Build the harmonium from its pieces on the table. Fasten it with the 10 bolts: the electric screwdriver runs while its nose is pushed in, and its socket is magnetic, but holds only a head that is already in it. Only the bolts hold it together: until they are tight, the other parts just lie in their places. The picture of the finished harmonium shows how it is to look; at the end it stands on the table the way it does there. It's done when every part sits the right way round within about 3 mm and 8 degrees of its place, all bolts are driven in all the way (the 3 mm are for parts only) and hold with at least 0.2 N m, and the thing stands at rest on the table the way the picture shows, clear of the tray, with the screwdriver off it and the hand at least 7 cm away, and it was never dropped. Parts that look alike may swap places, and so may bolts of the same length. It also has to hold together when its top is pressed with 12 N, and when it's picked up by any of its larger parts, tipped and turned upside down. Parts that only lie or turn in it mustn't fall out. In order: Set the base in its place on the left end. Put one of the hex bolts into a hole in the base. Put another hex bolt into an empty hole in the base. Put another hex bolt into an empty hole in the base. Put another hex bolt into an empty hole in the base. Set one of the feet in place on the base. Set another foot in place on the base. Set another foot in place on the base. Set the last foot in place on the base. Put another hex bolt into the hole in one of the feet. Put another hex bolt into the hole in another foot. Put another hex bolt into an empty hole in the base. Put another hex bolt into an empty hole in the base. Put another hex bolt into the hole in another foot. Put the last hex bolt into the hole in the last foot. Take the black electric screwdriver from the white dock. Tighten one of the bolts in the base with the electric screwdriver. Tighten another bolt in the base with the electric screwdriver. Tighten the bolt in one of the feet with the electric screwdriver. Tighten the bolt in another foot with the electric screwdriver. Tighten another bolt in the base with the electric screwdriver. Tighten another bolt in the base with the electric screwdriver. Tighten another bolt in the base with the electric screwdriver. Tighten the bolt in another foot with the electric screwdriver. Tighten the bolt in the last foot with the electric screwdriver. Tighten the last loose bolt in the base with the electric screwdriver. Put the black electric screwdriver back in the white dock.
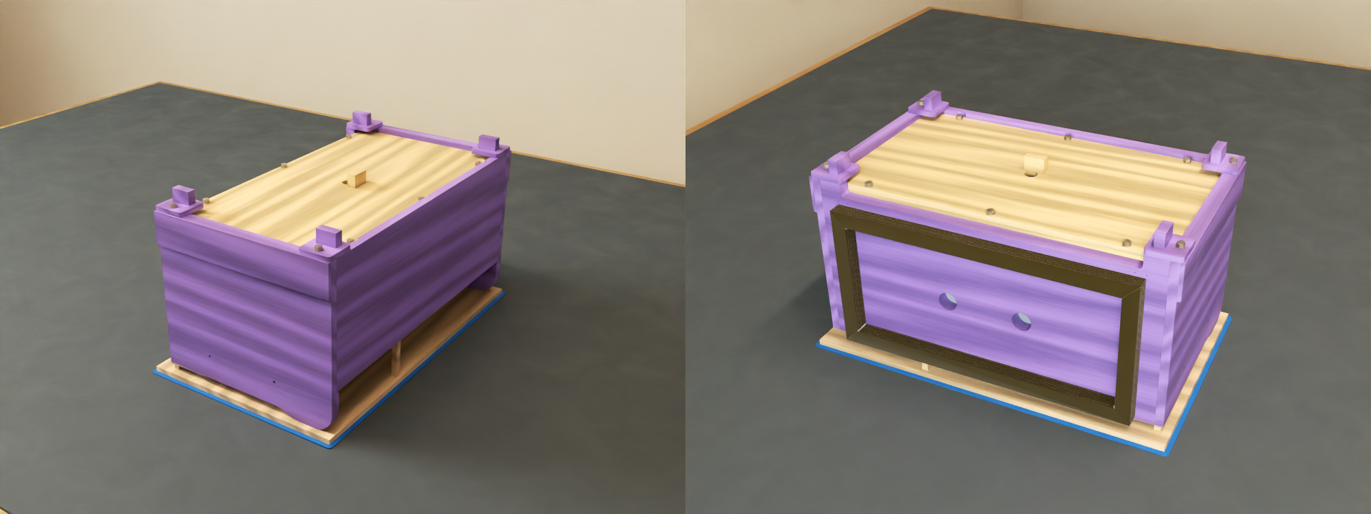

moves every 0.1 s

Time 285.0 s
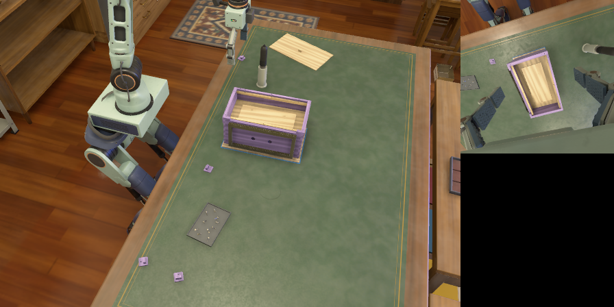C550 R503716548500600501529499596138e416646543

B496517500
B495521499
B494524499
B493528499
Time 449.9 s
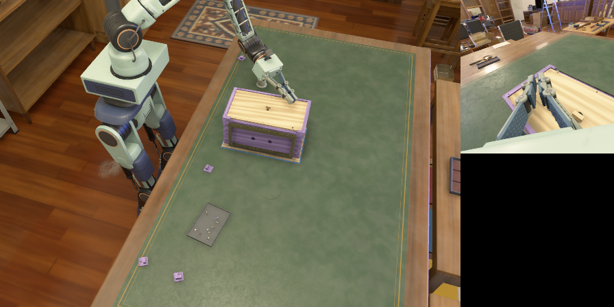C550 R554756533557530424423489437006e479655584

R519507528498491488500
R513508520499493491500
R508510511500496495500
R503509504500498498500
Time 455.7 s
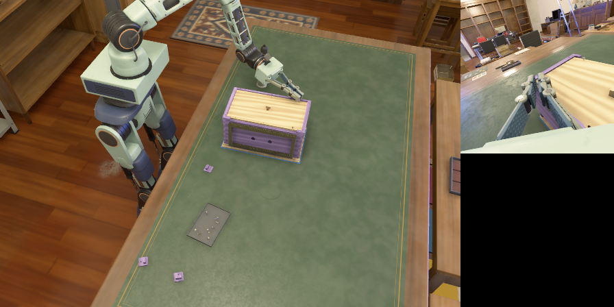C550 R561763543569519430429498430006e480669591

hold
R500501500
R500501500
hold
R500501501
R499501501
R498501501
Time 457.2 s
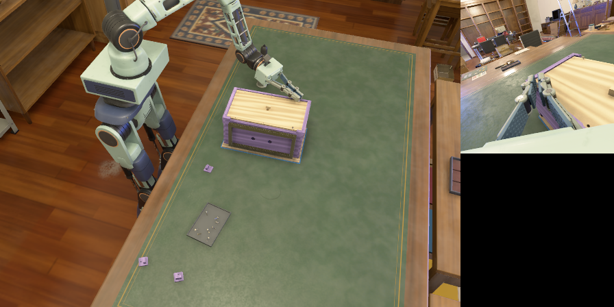C550 R561764543569519430429498430006e481669591

hold
R500500501
hold
hold
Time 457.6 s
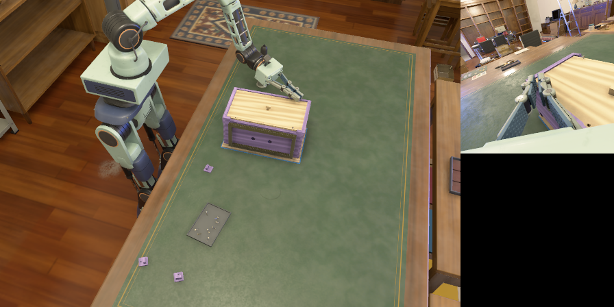C550 R561764543569519430429498430006e481669591

hold
hold
hold
hold
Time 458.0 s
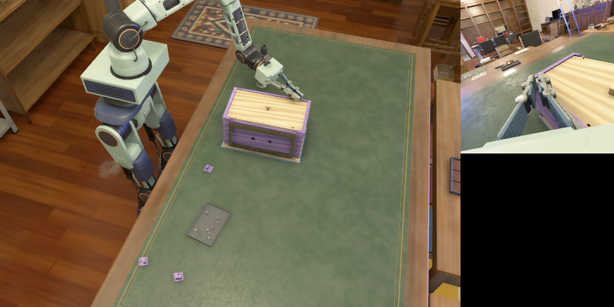C550 R561764543569519430429498430006e481670591

hold
hold
hold
hold
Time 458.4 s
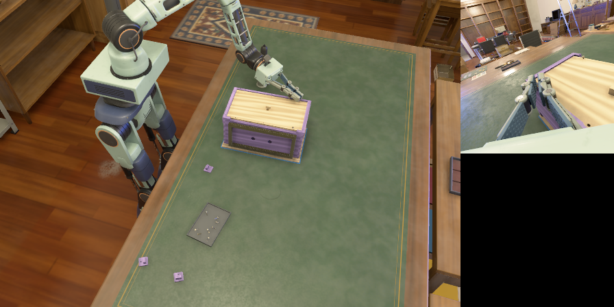C550 R561764543569519430429498430006e481670591

hold
hold
hold
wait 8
R500500500500500499514
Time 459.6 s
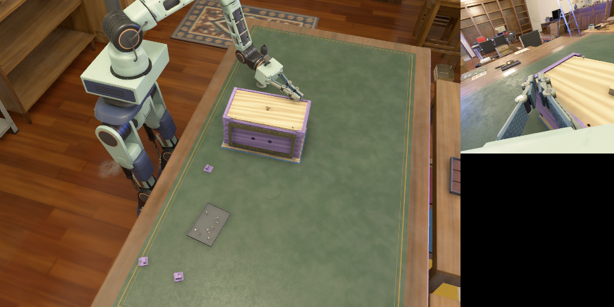C550 R561764543569519430429498430006e481670591

R500500500500500499507
R500500500500500500500
hold
hold
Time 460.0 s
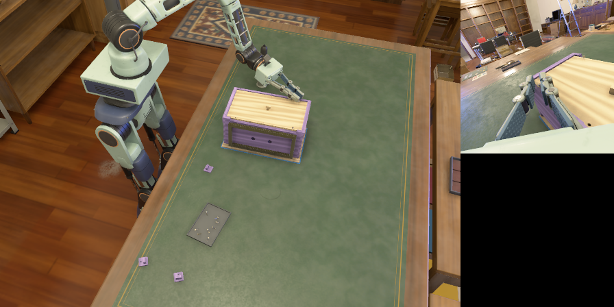C550 R561764543569519430429499430013e481670591

hold
hold
hold
hold
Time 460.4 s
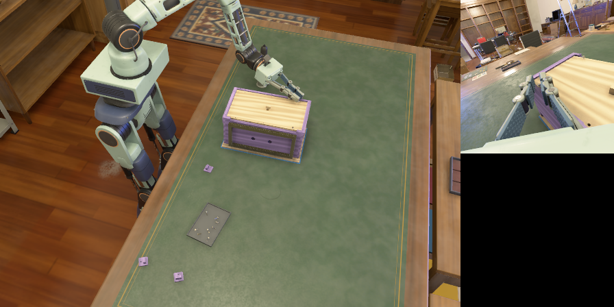C550 R561764543569519430429499430013e481670591

hold
hold
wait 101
R499497501
R497493501501501500500
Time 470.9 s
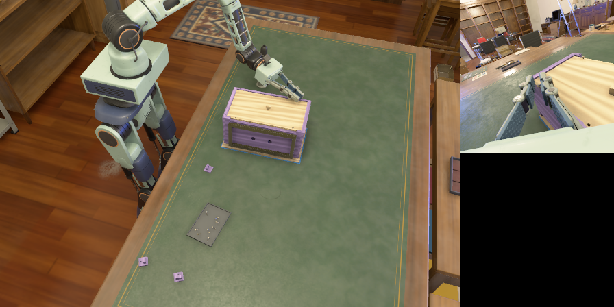C550 R561764543569519430429499430013e480669591

R495489498503503498500
R492486494506506496500
R488486487510510494500
R485486480513515491500
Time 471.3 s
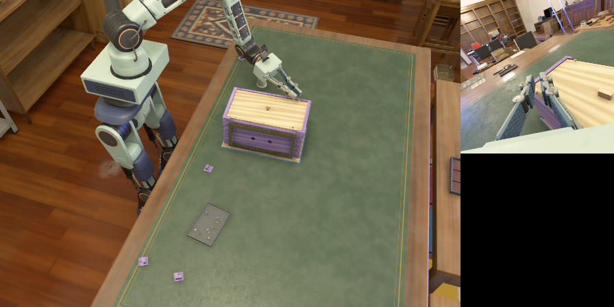C550 R557758540564522426423509437013e479662589

R483489474515518488500
R482492472517520487500
R481494470517522487500
R482495469516523487500
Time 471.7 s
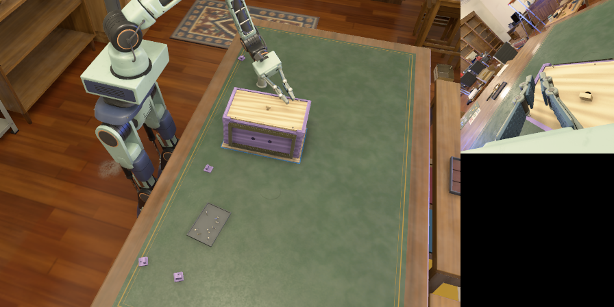C550 R550755530548530417414534463013e480654581

R482497471515522486500
R482500472514522486500
R481501473514523486500
R482500473513523486500
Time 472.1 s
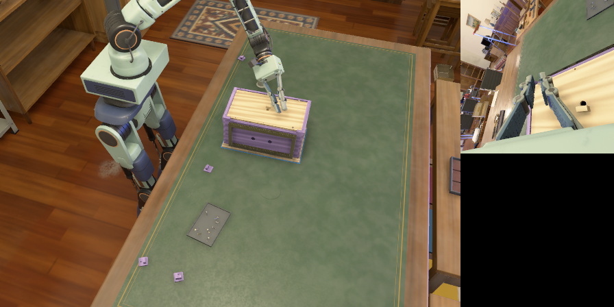C550 R541754517526542413418557503013e481648571

R482499473512523486500
R482499473511524486500
R483499474510524486500
R484500474510524485500
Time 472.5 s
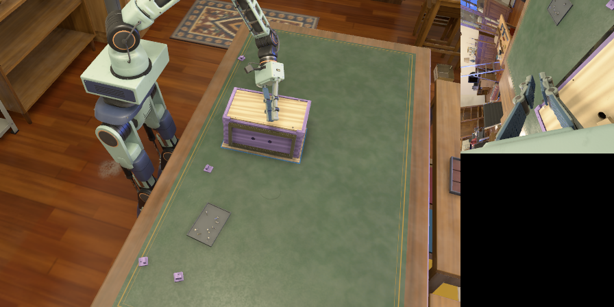C550 R532754504503555417444570544013e481643561

R483501473509525484500
R482501473508525485500
R483502476508525485500
R483502477507525485500
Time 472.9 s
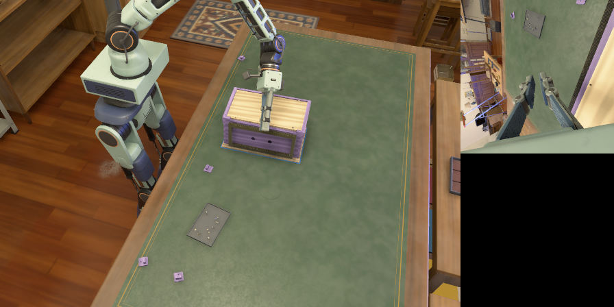C550 R525755493488567427484571568013e480640551

R483504476506525486500
R482505475506526486500
R483505475505526486500
R484504474505526486500
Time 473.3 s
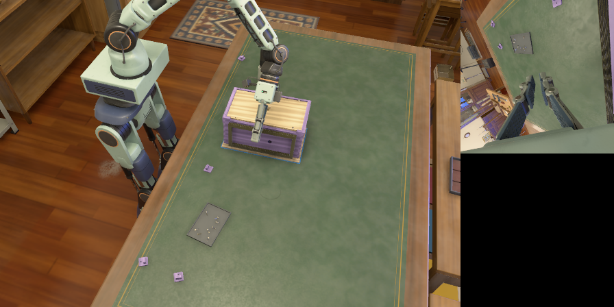C550 R518757483477577440527564572013e478638541

R484505475504526486500
R484505474503526486500
R484506475503526487500
R485507476503527487500
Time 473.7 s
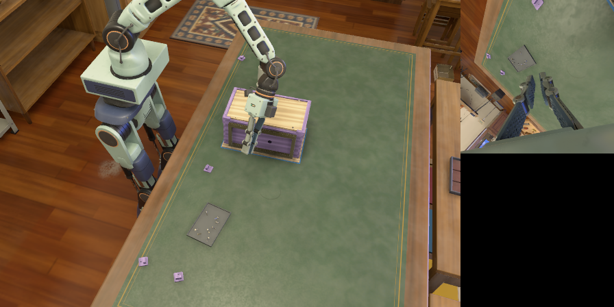C550 R512759472473585455566551556013e476637530

R486509475503527487500
R486509475502527487500
R485509475501528488500
R486509476501528488500
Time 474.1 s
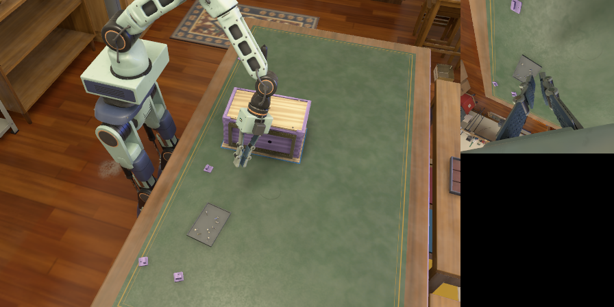C550 R507762462473591468589536528013e474638520

R486510476501528488500
R485510475501528489500e491504472
R485513477501528490500
R485516479501528489500
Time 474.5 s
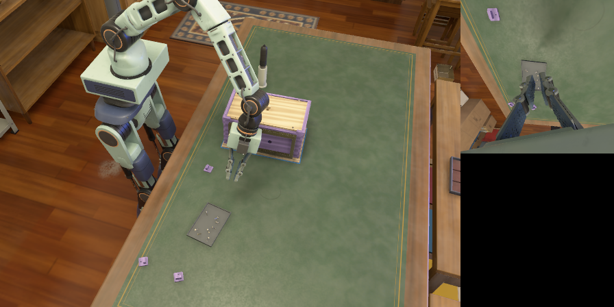C550 R500768449478596482596518481013e471640508

R486517480501528490500
R486519480501528491500
R488521481501528491500
R490522483501528491500
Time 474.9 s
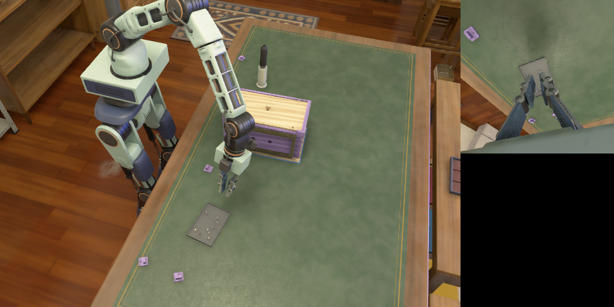C550 R494776440486599491581506441013e468645498

R490525485501529491500
R490529487502528492500
R493531489502525492500
R495530492502522493500
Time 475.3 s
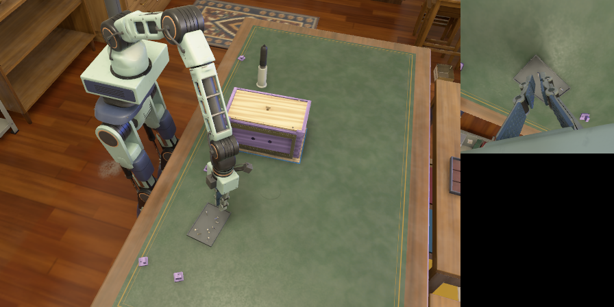C550 R490789434496600498550500413013e465653488

R497527495501516495500
R499522498501509497500
R500515500500504499500
R500508500
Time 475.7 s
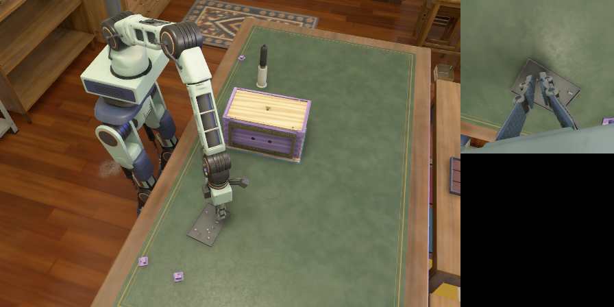C550 R489798432501600500534500406013e465660483

R500503500
R500501500
hold
hold
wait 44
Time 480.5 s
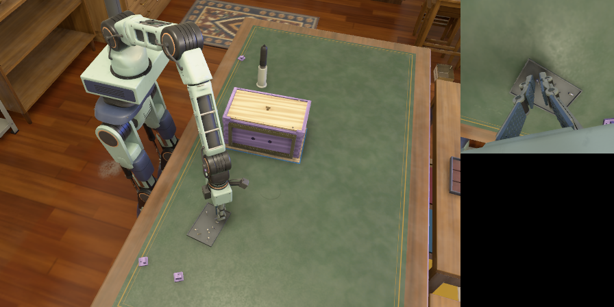C550 R489799432501600499534499406013e465661482

R500503501501498500500
R500505502501495500500
R500507502500495500500
R500508502500497500500
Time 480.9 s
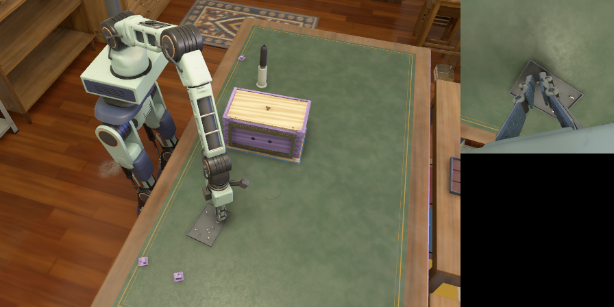C550 R489801433501600500539500408013e465662482

R499506502
R500503500
R500501500
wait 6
R500501500
R500502500
hold
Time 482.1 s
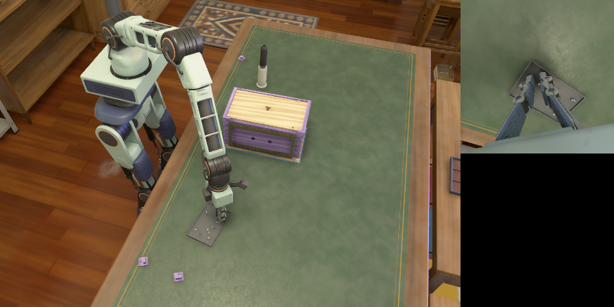C550 R489803433501600500540500408013e465663481

hold
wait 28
R500502500500500500493
R500502500500500500493
R500502500500500500491
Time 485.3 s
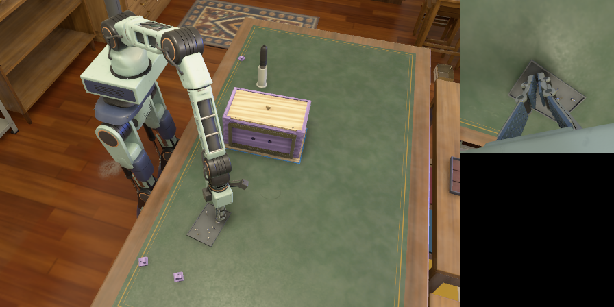C550 R489803433501600500540500408006e465663481

hold
hold
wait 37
R500499500
R500496500
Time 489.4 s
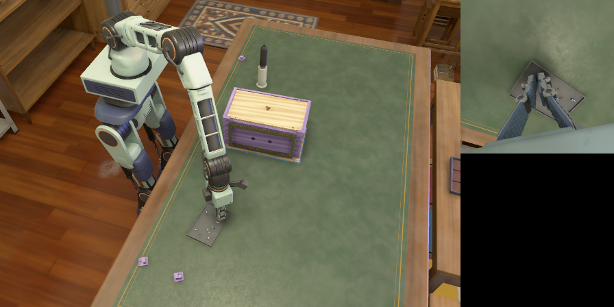C550 R489803433501600500540500408006e465663481

R500488500501499498500
R500479501503499496500
R501469504506499493500
R502462508508498490500e465470491
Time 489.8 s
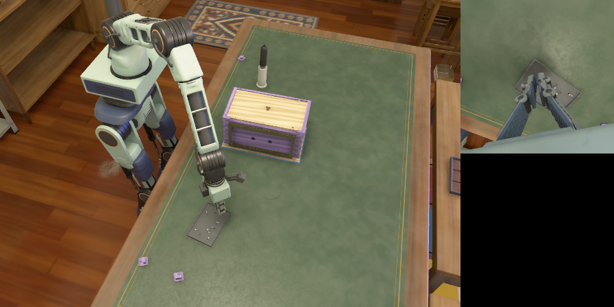C550 R490792435509599506542501409006e459656480

R504458515509497487500
R504458520511497486500
R505460526512496485500
R505464530512496484500
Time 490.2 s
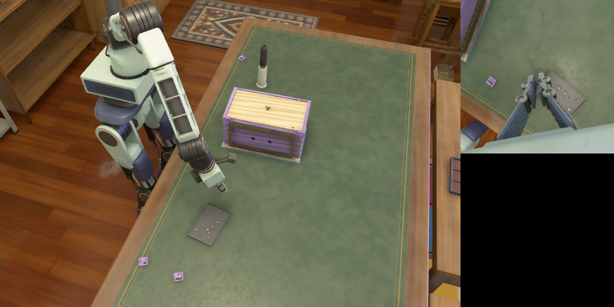C550 R491774444528594521547505412006e442643477

R504468536511497484500
R504472540511497484500
R506477544511497484500e462494493
R507481546511497483500
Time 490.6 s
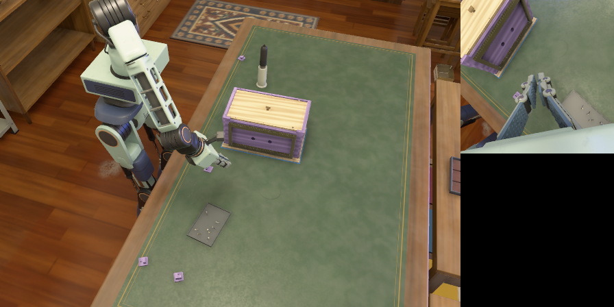C550 R493762462548580536552507415006e425636476

R507485547511497483500
R508488549511497483500
R507492551511497483500
R505494552510498483500
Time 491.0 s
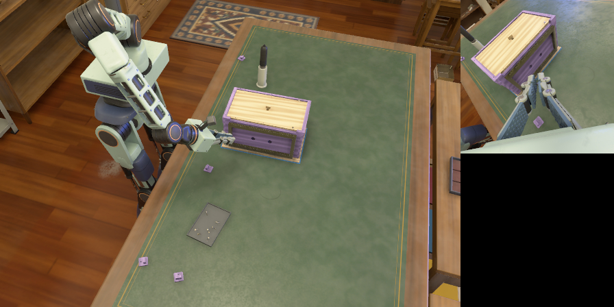C550 R496757484564559549557505418006e412640471

R505495552510498483500
R505495550509498483500
R506498548509498483500
R506501545509499484500
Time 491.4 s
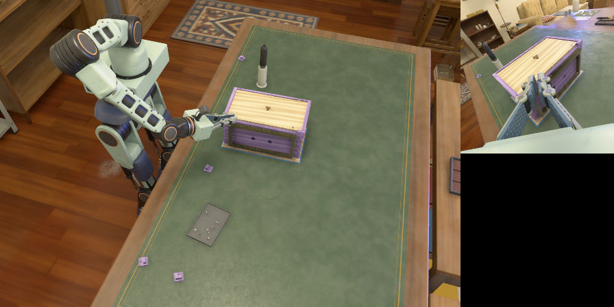C550 R498755505575534557560501420006e400655462

R504505536508499487500
R503508526505499491500e486547488
R502511516503499495500
R501512507501500498500
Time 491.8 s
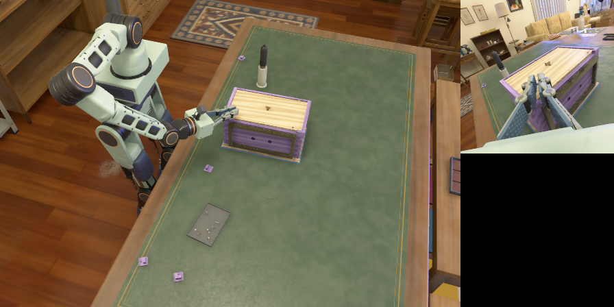C550 R499759515578520560561500421006e393676456

R500510503500500499500
R500506501
R500503500
hold
